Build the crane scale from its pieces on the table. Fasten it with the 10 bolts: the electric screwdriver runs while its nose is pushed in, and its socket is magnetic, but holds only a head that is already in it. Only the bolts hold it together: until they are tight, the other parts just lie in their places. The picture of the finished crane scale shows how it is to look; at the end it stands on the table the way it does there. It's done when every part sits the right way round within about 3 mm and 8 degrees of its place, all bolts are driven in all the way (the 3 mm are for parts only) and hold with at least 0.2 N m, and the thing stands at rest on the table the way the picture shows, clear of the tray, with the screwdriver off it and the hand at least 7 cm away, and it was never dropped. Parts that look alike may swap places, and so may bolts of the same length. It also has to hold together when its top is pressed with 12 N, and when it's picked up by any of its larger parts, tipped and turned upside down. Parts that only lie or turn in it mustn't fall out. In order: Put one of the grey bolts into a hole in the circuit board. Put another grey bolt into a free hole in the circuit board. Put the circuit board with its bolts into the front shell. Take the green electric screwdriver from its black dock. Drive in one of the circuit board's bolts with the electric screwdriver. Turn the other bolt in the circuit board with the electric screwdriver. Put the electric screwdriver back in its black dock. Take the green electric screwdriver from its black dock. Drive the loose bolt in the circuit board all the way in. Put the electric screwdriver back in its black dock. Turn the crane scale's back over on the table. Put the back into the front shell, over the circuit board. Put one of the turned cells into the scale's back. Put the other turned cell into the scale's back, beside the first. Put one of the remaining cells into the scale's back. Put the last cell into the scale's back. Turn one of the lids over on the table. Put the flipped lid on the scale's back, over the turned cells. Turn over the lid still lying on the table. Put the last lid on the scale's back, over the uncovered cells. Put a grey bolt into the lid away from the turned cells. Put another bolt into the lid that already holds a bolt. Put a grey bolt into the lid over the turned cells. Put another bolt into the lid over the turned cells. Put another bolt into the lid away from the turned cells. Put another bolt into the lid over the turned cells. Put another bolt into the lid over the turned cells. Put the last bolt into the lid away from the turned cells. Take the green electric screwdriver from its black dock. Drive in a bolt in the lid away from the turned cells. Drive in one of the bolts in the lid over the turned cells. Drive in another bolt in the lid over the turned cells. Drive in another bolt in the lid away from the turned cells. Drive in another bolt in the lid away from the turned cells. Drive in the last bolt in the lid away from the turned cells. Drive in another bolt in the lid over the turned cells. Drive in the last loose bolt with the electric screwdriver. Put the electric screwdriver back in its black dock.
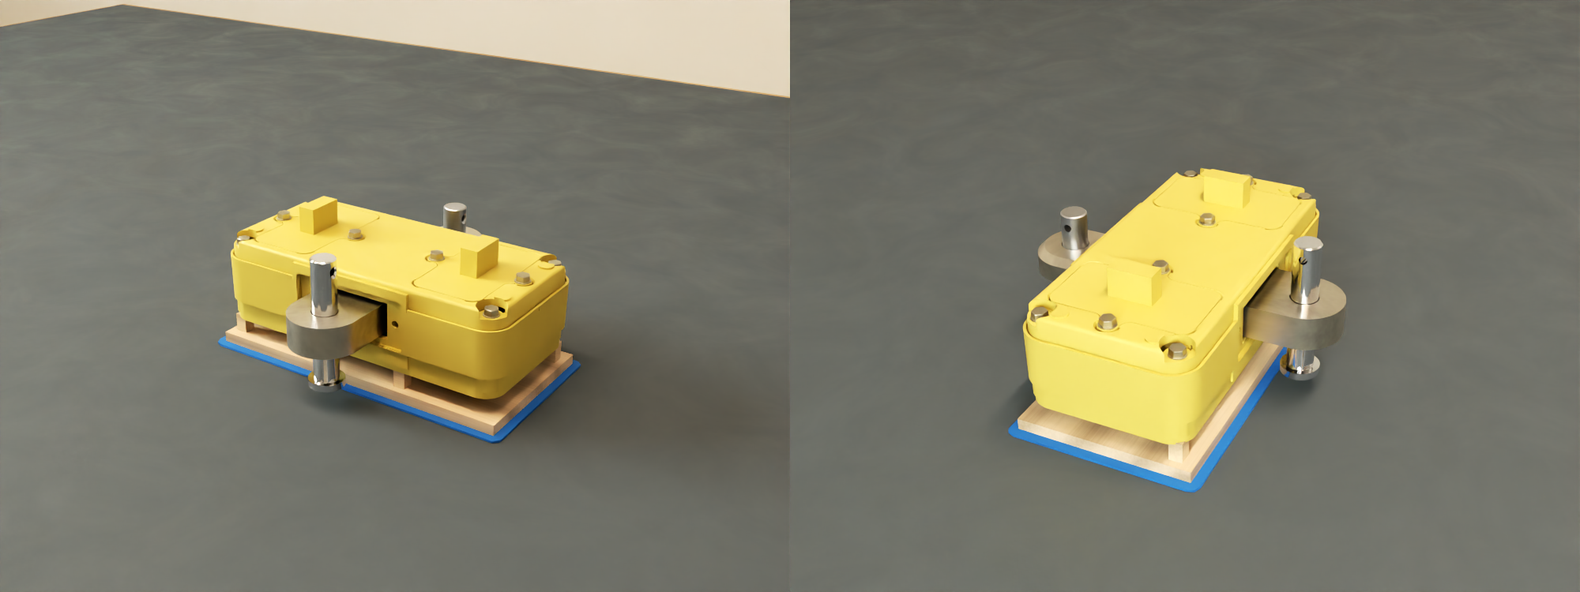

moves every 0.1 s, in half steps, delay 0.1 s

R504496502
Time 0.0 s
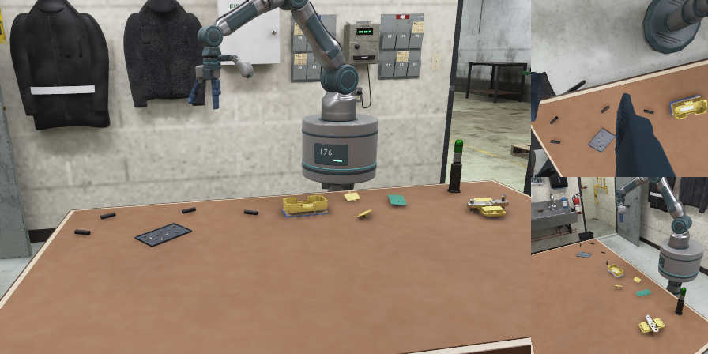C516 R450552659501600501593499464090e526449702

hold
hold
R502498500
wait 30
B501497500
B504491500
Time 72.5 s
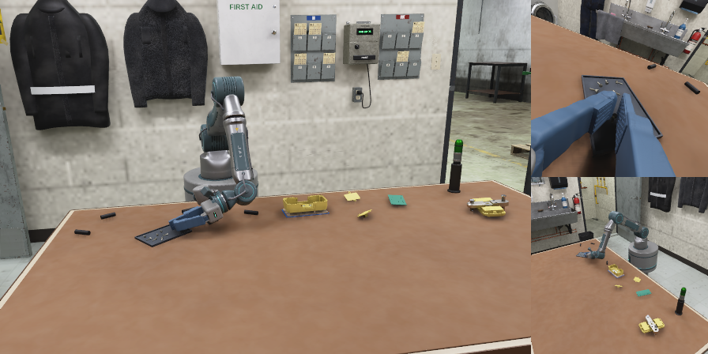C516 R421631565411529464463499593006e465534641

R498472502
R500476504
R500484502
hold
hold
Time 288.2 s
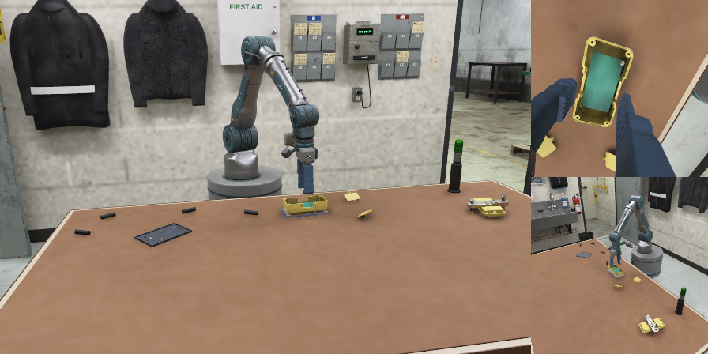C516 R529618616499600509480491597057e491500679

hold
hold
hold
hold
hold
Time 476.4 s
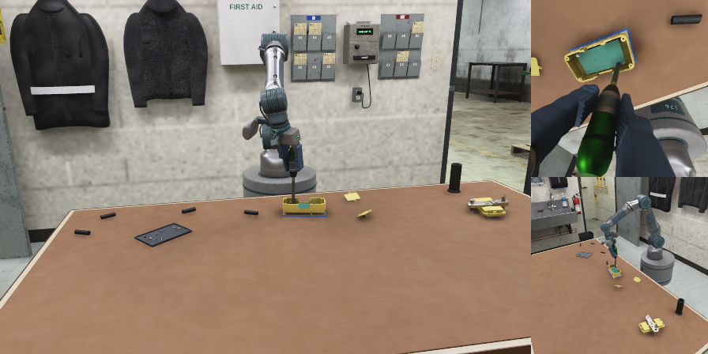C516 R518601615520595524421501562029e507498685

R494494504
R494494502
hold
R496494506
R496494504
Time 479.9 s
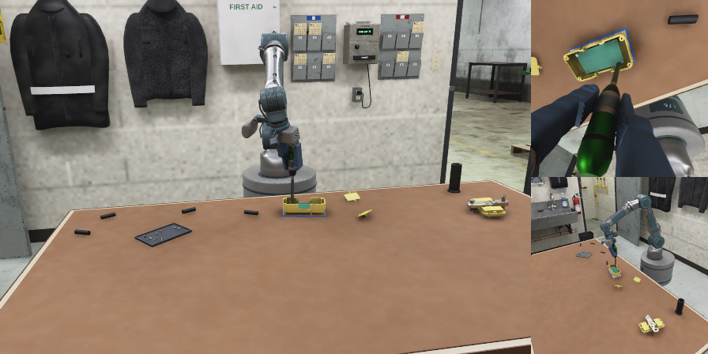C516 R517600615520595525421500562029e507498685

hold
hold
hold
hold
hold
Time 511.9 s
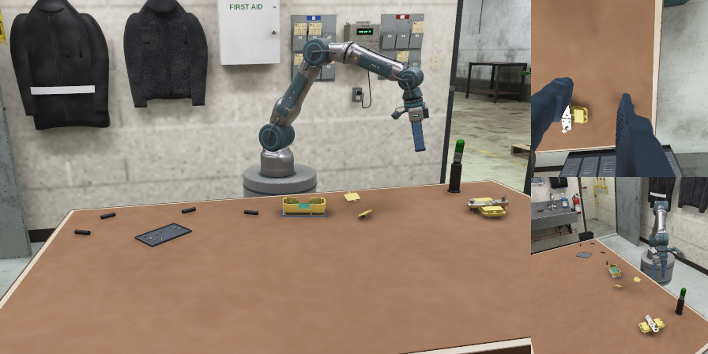C516 R638592648519598500528495596061e549502698

R395514471501538510500
R397516469501538510505
R400520467501538510500
R400522467502538508509
R400522467502540508500
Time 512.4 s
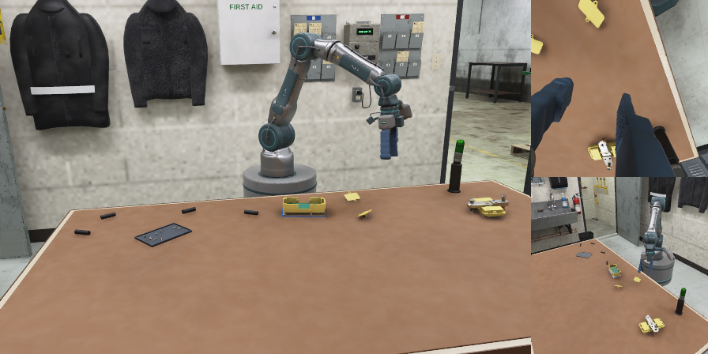C516 R612597640511599496560496580061e537497700

R401520469502540508500
R403520469502538508500
R404520467502538508500
R402518467501538510500
R403516469501538510500
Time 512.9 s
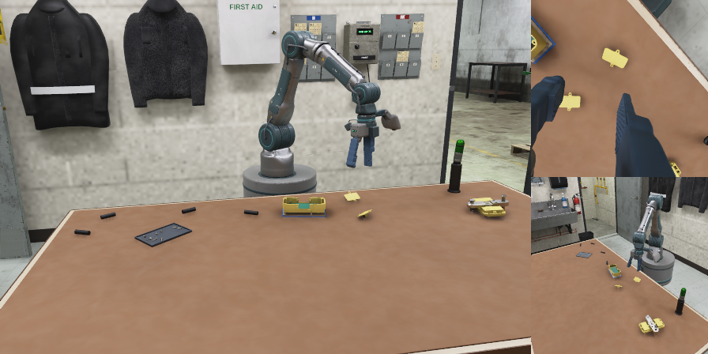C516 R586604631504600496584499554070e530495698

R403514469500536508500
R401516469500536508500
R399516473502536508500
R399520473502536508500
R401522471500536508500
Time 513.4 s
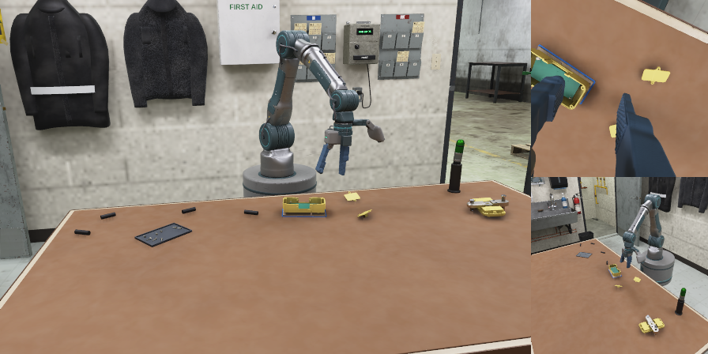C516 R561609622496600498597504522070e524495695

R401522469500538508500
R400520467502536508500
R399518469502536508500
R401520471500536508500
R411522475500532508500
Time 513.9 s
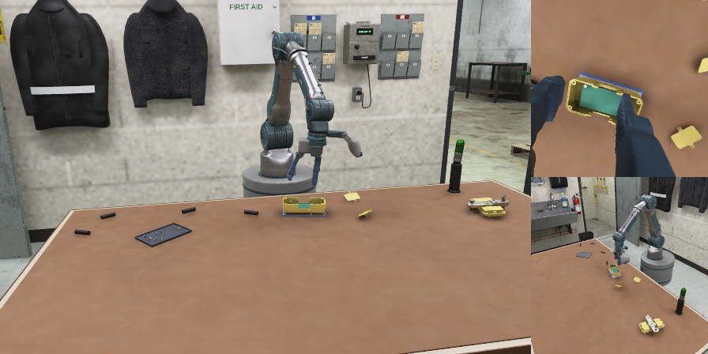C516 R535615614490600503599510489070e519497688

R429528480500524506500
R455528486500516504500
R478524495500508504500
R494514500
R500506502
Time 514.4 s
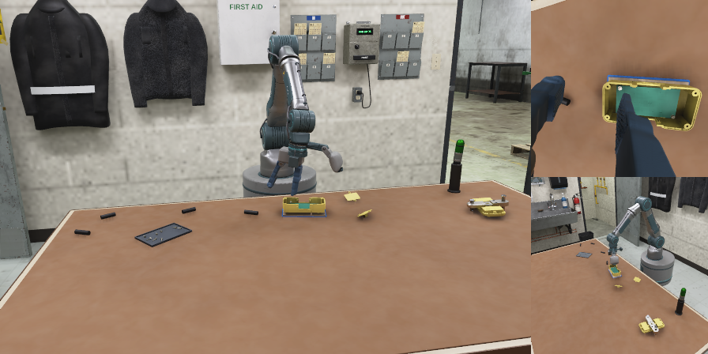C516 R519622609487599506594514470070e515500681

R500500502498500500500
hold
R498496502
hold
hold
R500498502
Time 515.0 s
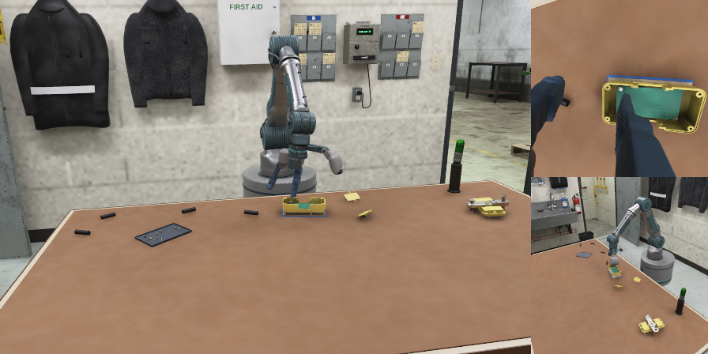C516 R519623609487599505594514469070e515500680

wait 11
R500502502
R500506504
R500508504
R500504504
hold
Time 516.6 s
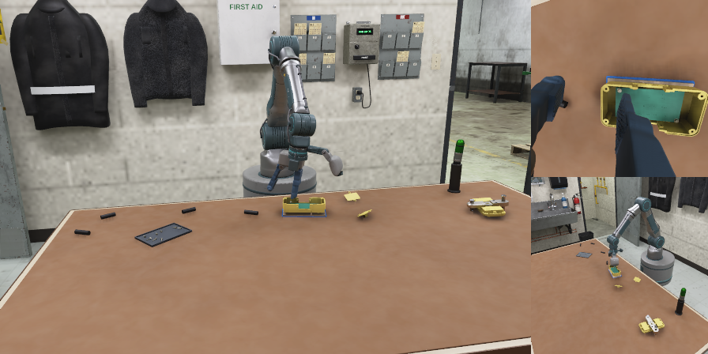C516 R519624609487599505594514469070e516500679

hold
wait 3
R500500502
R500504500
R500506500
R498506502
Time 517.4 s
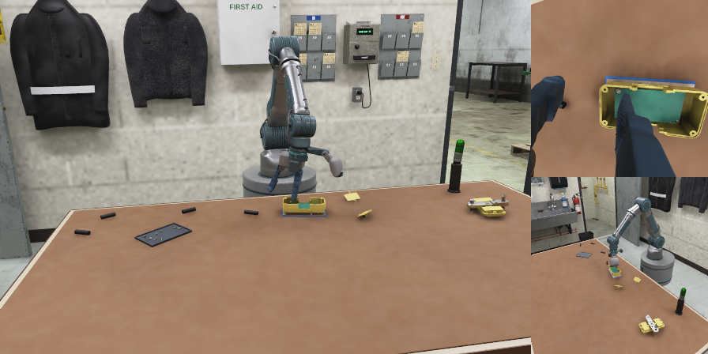C516 R520625609487599505594514469070e516501679

R498508504
R500508502
R500508502
R500508502
R500510504
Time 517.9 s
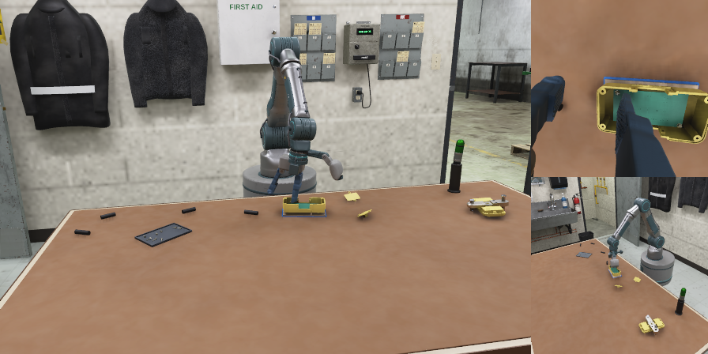C516 R520628609487599505594514469070e516502677

R500508502
R500506502
R500504504
R500502504
R498500502
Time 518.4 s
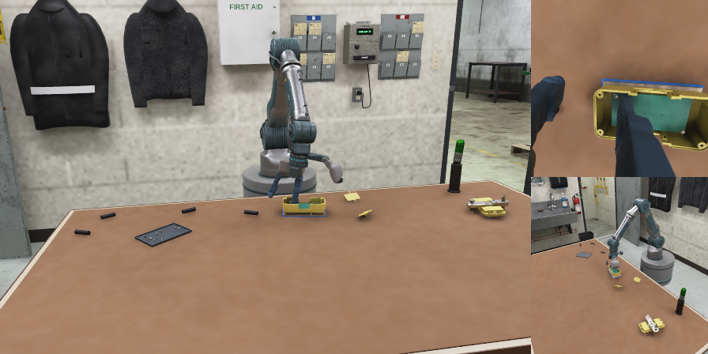C516 R520631609487599505594514469070e516502676

R498502500
R500498502
R500496502
hold
hold
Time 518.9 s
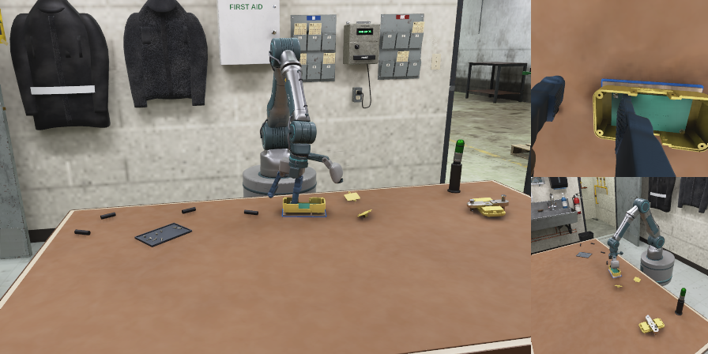C516 R520631609487599505594514469070e516502676

hold
hold
hold
hold
hold
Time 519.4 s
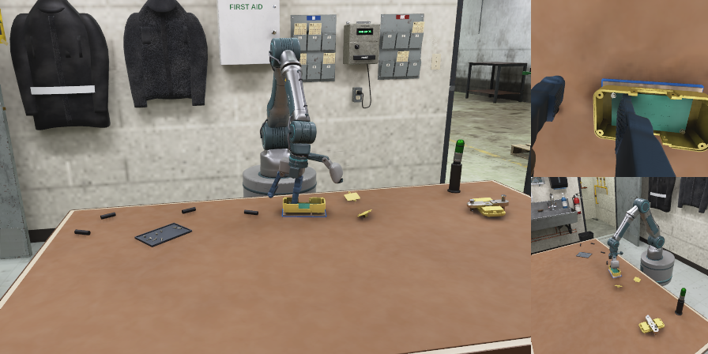C516 R520631609487599505594514469070e516502676

hold
hold
hold
hold
hold
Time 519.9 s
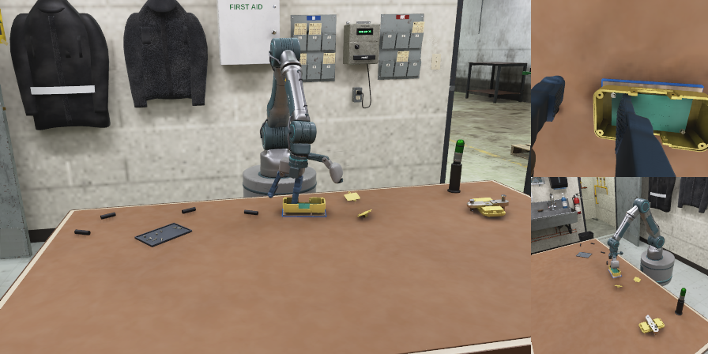C516 R520631609487599505594514469070e516502676

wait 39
R500496500
R500494500
R500490502
R500484502
R500472502
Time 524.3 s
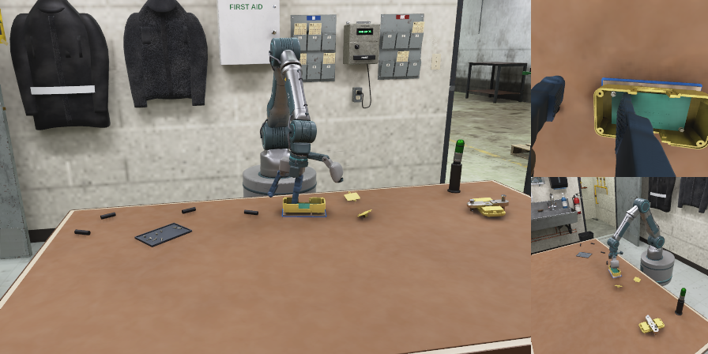C516 R520630609487599505594514469070e516502676

R500464500
R500468500
R498476502
R498486502
hold
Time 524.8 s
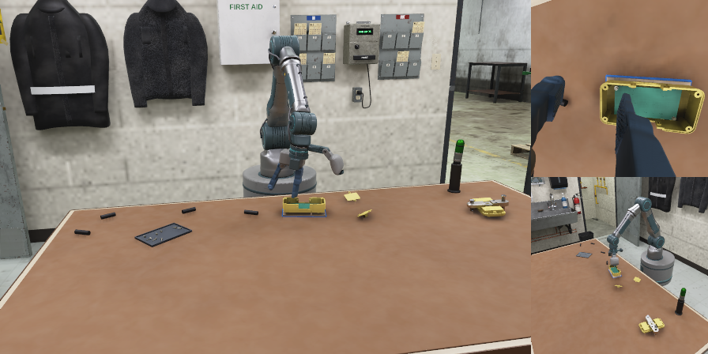C516 R520623609487599505594514470070e516500680

hold
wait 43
R500494502
R500484504
R500466504
R498438502
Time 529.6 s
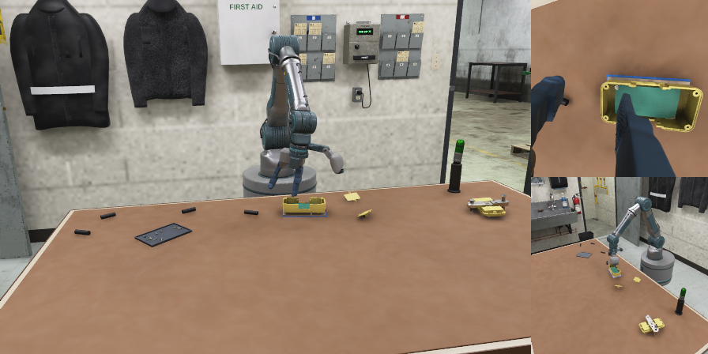C516 R520622609487599505594514469070e516500681

R496412500
R496396502
R500392504
R502392504
R506400506
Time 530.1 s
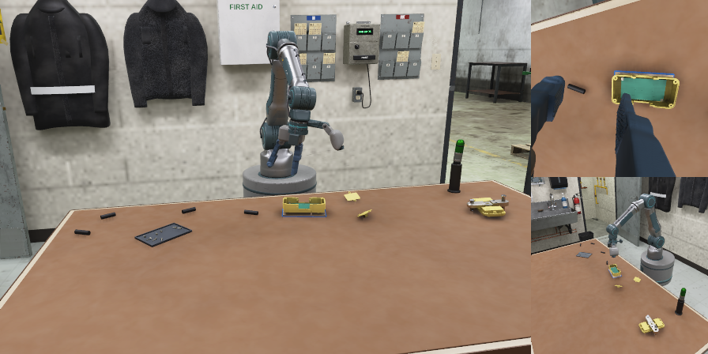C516 R520600609487599504594514469070e514495691

R521416511500496500500
R541436516498490500500
R567460521496486498500
R587480524496482498500
R599494527496480498500
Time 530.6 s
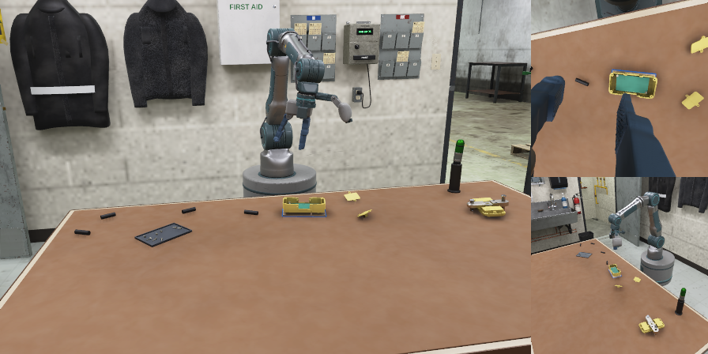C516 R528581612487599502596513475070e514493700

R601500527494480496496
R603500529494478496500
R605500531494478496500
R605500531494478496500
R601500531494480496500
